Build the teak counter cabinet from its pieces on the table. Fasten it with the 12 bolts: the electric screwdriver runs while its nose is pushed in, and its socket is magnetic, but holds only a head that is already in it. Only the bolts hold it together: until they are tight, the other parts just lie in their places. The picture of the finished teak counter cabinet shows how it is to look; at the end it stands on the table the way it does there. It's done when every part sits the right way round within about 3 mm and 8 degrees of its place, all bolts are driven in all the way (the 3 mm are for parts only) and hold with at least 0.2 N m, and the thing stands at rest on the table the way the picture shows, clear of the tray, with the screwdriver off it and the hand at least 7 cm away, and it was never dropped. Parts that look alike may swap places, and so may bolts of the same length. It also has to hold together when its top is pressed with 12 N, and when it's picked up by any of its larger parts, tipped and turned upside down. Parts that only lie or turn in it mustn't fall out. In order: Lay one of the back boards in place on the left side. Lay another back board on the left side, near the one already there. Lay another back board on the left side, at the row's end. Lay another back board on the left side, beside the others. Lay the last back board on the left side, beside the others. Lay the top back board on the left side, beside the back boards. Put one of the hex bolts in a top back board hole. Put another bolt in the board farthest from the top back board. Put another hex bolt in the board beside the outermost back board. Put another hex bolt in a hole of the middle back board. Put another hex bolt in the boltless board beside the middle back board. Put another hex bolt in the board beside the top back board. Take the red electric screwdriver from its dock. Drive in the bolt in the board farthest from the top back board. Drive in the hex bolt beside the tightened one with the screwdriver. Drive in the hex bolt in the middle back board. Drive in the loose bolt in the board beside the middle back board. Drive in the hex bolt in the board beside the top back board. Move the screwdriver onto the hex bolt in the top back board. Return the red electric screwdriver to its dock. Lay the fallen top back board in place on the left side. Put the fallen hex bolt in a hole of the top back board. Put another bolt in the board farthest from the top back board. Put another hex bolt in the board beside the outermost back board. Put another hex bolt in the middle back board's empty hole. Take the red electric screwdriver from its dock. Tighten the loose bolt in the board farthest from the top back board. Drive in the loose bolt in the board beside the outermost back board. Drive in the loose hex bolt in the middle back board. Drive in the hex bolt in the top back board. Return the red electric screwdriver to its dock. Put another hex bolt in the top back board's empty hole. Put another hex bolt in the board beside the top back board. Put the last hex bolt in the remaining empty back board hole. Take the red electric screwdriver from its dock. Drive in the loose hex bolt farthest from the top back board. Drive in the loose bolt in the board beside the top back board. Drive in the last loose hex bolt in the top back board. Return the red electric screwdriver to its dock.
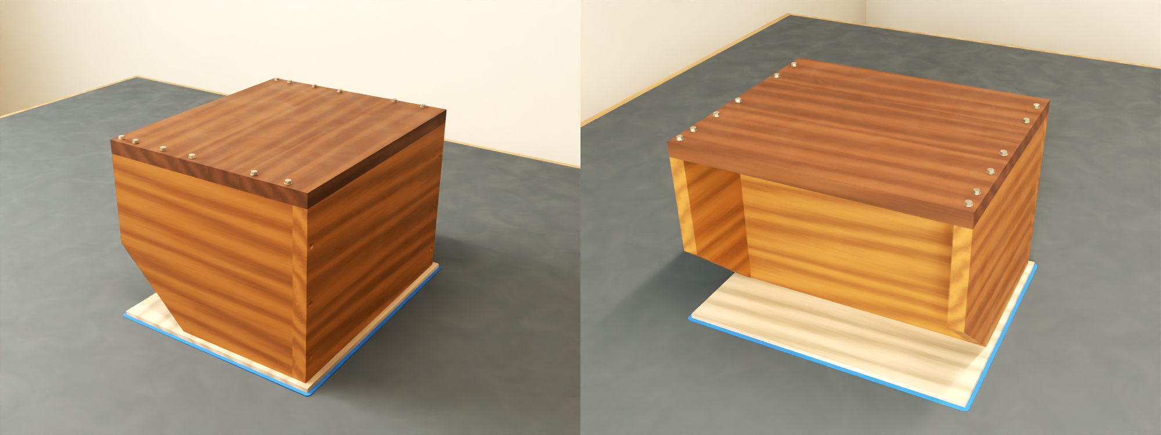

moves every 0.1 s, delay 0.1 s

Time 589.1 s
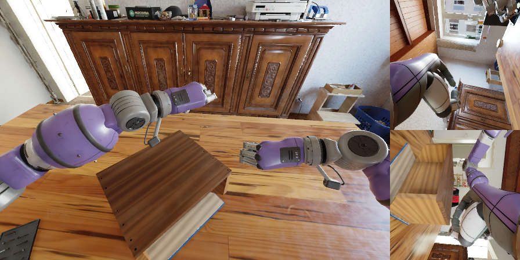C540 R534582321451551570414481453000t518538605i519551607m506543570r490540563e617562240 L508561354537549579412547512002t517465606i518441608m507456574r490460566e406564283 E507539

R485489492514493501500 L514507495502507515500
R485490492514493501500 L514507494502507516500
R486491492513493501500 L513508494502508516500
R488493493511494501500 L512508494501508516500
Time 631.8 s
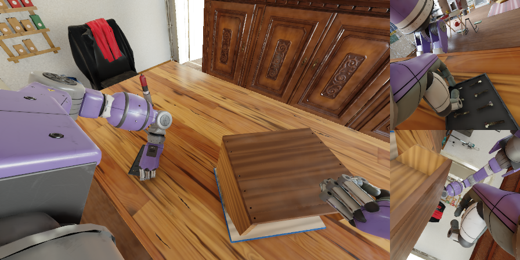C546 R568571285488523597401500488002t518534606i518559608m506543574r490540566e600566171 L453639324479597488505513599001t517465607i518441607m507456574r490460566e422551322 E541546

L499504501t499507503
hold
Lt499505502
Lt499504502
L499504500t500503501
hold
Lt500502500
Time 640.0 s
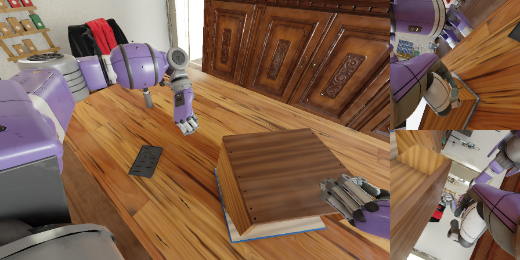C546 R568571285488523597401500488002t518534606i518559608m506543574r490540566e600566171 L502595341549587494519495598000t518462606i519449608m507456570r490460562e427542326 E541546

R513500513497501497500 L538483502500499485500
R517501518496502496500 L539485500499498486500
R521501523495503495500 L539486500498498486500
R524501527494504495500 L538486499498498486500
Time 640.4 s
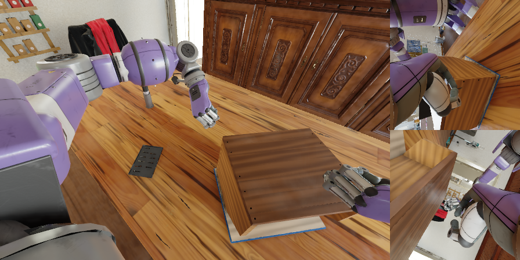C546 R574572291491528596401504490002t518534606i518559608m506543574r490540566e602566177 L519587342567574495517492598000t518462606i519449608m507456570r490460562e434543329 E541546

R526501530494505494500e508491531 L538487498499497487500
R527501534493506493500 L539488497499497487500
R528501538491507493500 L541488496498497487500e517506503
R528501541490508493500 L542489495497496487500
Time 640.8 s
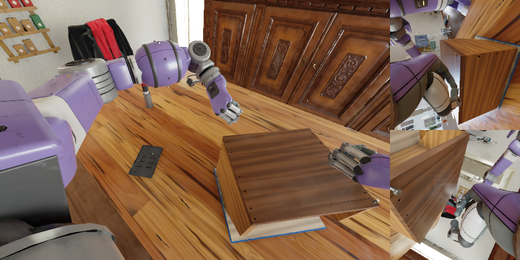C546 R585573304501537593401512496002t518534606i518559608m506543574r490540566e605563191 L537581341580560495512492599000t518462606i519449608m507456570r490460562e441547331 E541546

R526501542490509493500 L542490494498496487500
R520501541490510494500 L541492493498495488500e520518499
R516500543489511495500 L542491492498495488500e523524496
R511500542489511495500 L539493492497495489500
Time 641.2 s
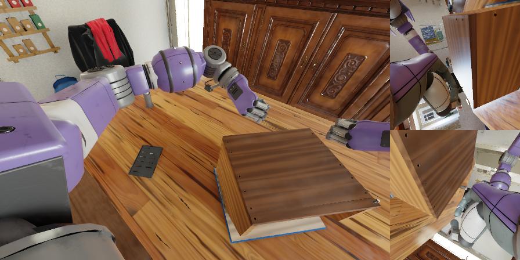C546 R597574322516549586402521505002t518534606i518559608m506543574r490540566e605557211 L556575338590544499505494600000t518462606i519449608m507456570r490460562e450551331 E541546

R507499538490511496500 L535495492497495490500
R504500532491510497500 L531496492498496492500
R502499526493509498500 L525496494499496493500
R499500522494507499500 L521496494499497494500e513514494
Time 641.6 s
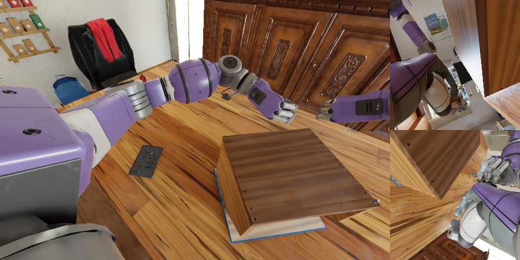C546 R601574338531561573405528516002t518534606i518559608m506543574r490540566e600548231 L572572335595530503497498600000t518462606i519449608m507456570r490460562e460559329 E541546

R497501517495506499500 L516498495499497496500
R498500512496504499500 L512499497499498497500
R499499508498503500500 L507499498
L503500499500500499500
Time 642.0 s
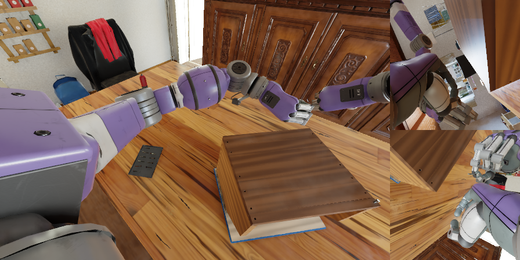C546 R601574346538566565408531522002t518534606i518559608m506543574r490540566e594543241 L579571333597524507493500600000t518462606i519449608m507456570r490460562e465563328 E541546

L501500499
hold
hold
hold
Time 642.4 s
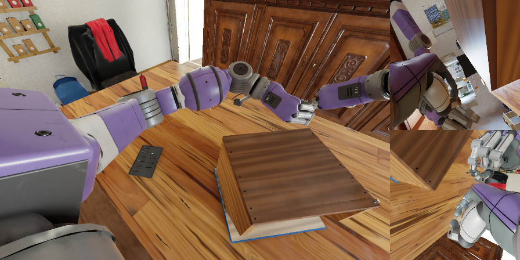C546 R601574347538566564408531523002t518534606i518559608m506543574r490540566e594543242 L580571333597523507493500600000t518462606i519449608m507456570r490460562e466564327 E541546

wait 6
B500501499
B501504494
B502511486
B504519476
B506525469
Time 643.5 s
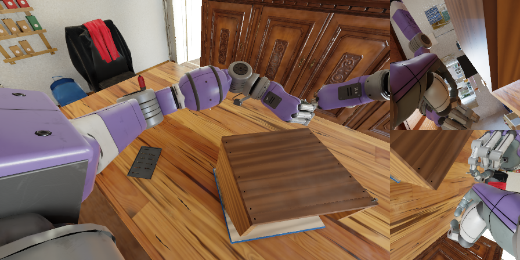C546 R601574347538566565408531523002t518534606i518559608m506543574r490540566e593543243 L580571333597523507493500600000t518462606i519449608m507456570r490460562e465564328 E541546

B507529463
B507531460
B507531459
R500500500 B507531459
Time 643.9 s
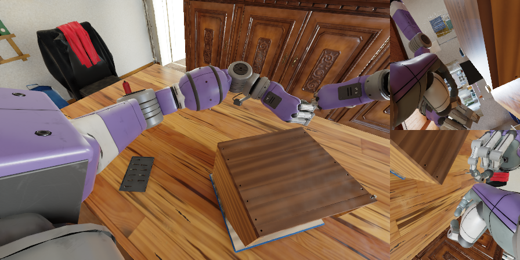C546 R601574347538566564408531523002t518534606i518559608m506543574r490540566e594543242 L580571333597523507493500600000t518462606i519449608m507456570r490460562e466564327 E541546

B506528464
B505523471
B504516480
B502509488
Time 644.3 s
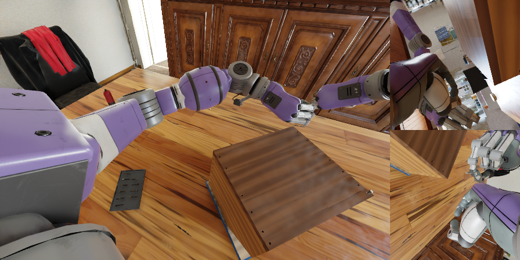C546 R601574347538566564408531523002t518534606i518559608m506543574r490540566e594543242 L580571333597523507493500600000t518462606i519449608m507456570r490460562e466564327 E541546

hold
hold
hold
hold
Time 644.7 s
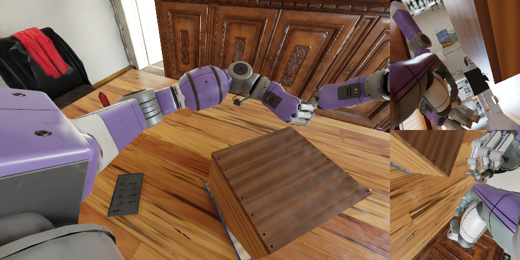C546 R601574347538566564408531523002t518534606i518559608m506543574r490540566e593543242 L580571333597523507493500600000t518462606i519449608m507456570r490460562e466564328 E541546

hold
hold
hold
hold
hold
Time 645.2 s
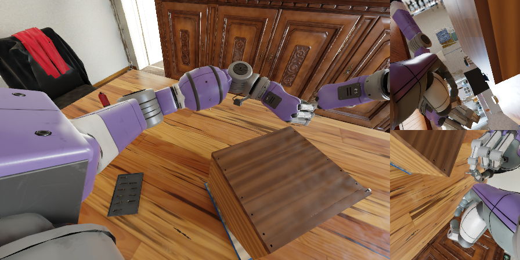C546 R601574347538566564408531523002t518534606i518559608m506543574r490540566e594543242 L580571333597523507493500600000t518462606i519449608m507456570r490460562e466564327 E541546

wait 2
E496500
E480500
E458500
E445500
E453500
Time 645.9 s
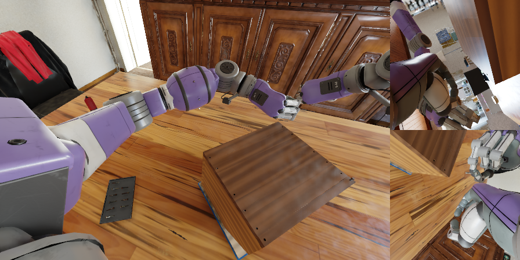C546 R588574357532566568406531513002t518534606i518559608m506543574r490540566e592543252 L569571341596523517483500599000t518462606i519449608m507456570r490460562e456564323 E535546

hold
hold
hold
hold
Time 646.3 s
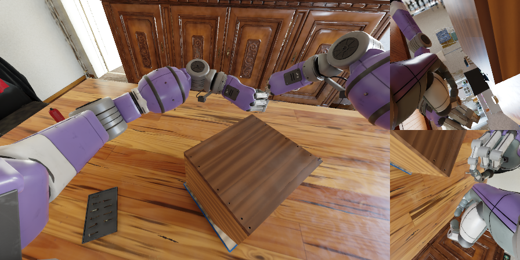C546 R571574367522566572405531501002t518534606i518559608m506543574r490540566e588543263 L554571349593523529470500595000t518462606i519449608m507456570r490460562e444564317 E528546

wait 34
Lr500500501
L500502500
L500504500
L500507499m499500501
L500510499
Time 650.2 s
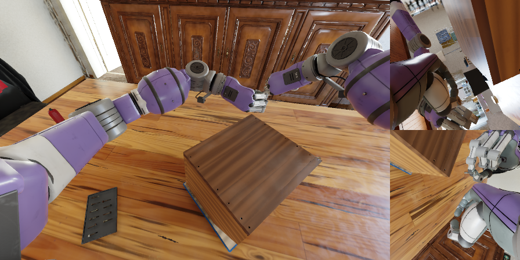C546 R570574367522566572405531501002t518534606i518559608m506543574r490540566e588543263 L554572348593523529470500595000t518462606i519449608m507456570r490460563e444564316 E528546

L501512499
L501513499
L501514499
L500514499r500500501
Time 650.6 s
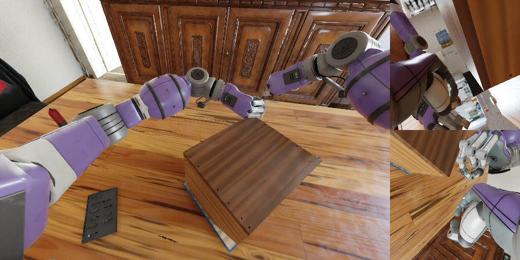C546 R570574367522566572405531501002t518534606i518559608m506543574r490540566e588543263 L554577348593523529470500595000t518462606i519449608m506457571r490460563e444567315 E528546

L500514499m500500501
L500512500
L500508500
L500505500
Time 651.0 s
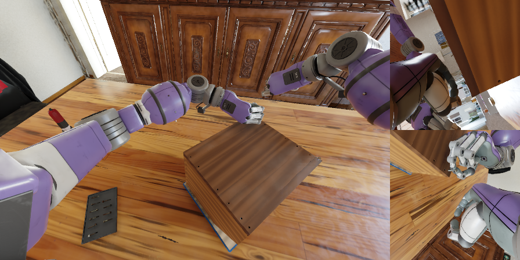C546 R570574367522566572405531501002t518534606i518559608m506543574r490540566e588543263 L554583348593523529470500595000t518462606i519449608m506457571r490460564e445569314 E528546

hold
hold
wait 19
L501501499
L501502499
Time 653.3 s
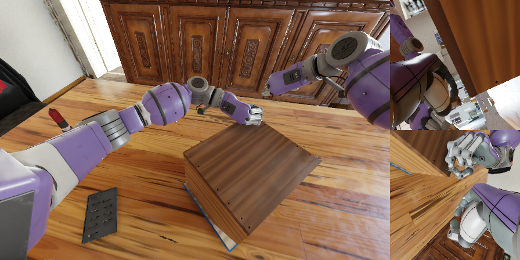C546 R570574367522566572405531501002t518534606i518559608m506543574r490540566e588543263 L554584348593523529470500595000t518462606i519449608m506457571r490460564e445570314 E528546

hold
L500501500
L500501500
hold
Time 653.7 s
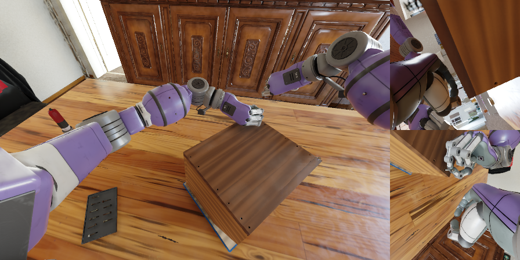C546 R570574367522566572405531501002t518534606i518559608m506543574r490540566e588543263 L554584348593523529470500595000t518462606i519449608m506457571r490460564e446570313 E528546

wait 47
L500501501
L500503501
L500503501
L500502500
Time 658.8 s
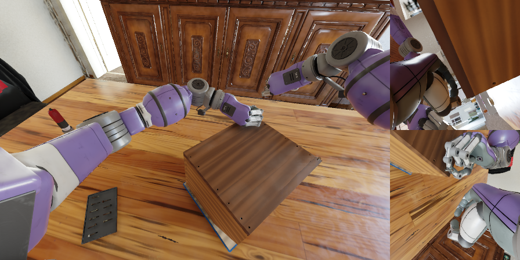C546 R570574367522566572405531501002t518534606i518559608m506543574r490540566e588543263 L554585348593523529470500595000t518462606i519449608m506457571r490460564e446571313 E528546

Le501504498
hold
hold
hold
